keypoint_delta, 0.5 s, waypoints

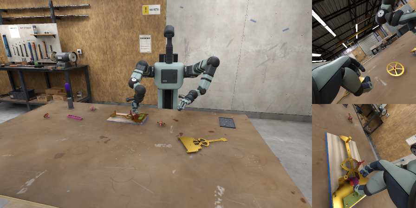R -146 457 1105, 0 100 -2, -36 1 93, 31, tips 12 17 105, 20 61 106, 5 61 106, -9 34 55. L 150 435 1064, -50 75 -43, 26 60 76, 8, tips 15 -25 91, 15 -54 92, 5 -36 62, -8 -34 55. Base. Camera 526, 0 34 94, 100 0 0

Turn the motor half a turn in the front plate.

R502528497497500505497498505t500500500i500500500m500500500r500500500 L500500500501503503499497497t500501500i501501500m500500500r500500500 B500500500
